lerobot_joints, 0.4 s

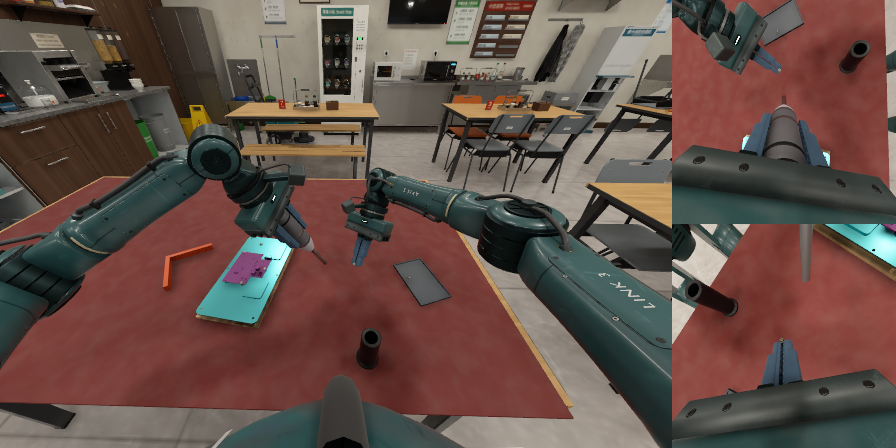R joints 83 7 -97 40 -59 95 -105, 519 -46 97, -46 26 -85, 65 74 -13, 2. L joints 69 39 -54 112 80 -89 -42, 463 90 235, 23 -40 -89, -91 24 -34, 36. Torso joints 350. Base. Camera 116 2 531, 79 2 -61, 2 -100 0
{"right_j1.pos": 83.2, "right_j2.pos": 7.1, "right_j3.pos": -97.0, "right_j4.pos": 40.1, "right_j5.pos": -59.5, "right_j6.pos": 95.0, "right_j7.pos": -104.8, "right_grip.pos": 2, "left_j1.pos": 69.4, "left_j2.pos": 39.0, "left_j3.pos": -54.0, "left_j4.pos": 112.3, "left_j5.pos": 79.8, "left_j6.pos": -89.4, "left_j7.pos": -42.1, "left_grip.pos": 33, "t1.pos": 349.9, "forward.pos": 0.0, "left.pos": 0.0, "turn_left.pos": 0.0}

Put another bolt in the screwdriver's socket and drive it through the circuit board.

{"right_j1.pos": 82.8, "right_j2.pos": 5.9, "right_j3.pos": -95.6, "right_j4.pos": 41.1, "right_j5.pos": -57.1, "right_j6.pos": 94.6, "right_j7.pos": -98.1, "right_grip.pos": 0, "left_j1.pos": 67.7, "left_j2.pos": 38.0, "left_j3.pos": -53.5, "left_j4.pos": 116.3, "left_j5.pos": 77.1, "left_j6.pos": -85.8, "left_j7.pos": -38.1, "left_grip.pos": 0, "t1.pos": 350.0, "forward.pos": 0.0, "left.pos": 0.1, "turn_left.pos": 0.0}
